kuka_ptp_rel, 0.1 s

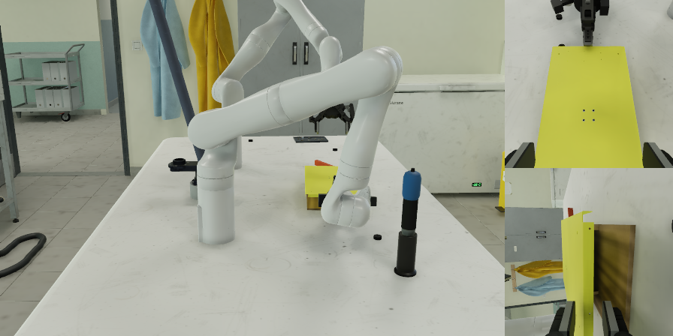R joints -29 69 -3 122 -69 70 99, 385 -183 816, 8 97 -24, -2 -24 -97, 24. L joints -35 41 -65 116 -3 32 77, 405 78 953, -5 -64 -77, -100 8 0, 85. Camera 166 -1569 1303, -1 96 -28, 100 1 -1

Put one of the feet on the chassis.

R: PTP_REL {A1 -0.60, A2 -0.86, A3 0.84, A4 -0.12, A5 1.23, A6 0.97, A7 -0.70}
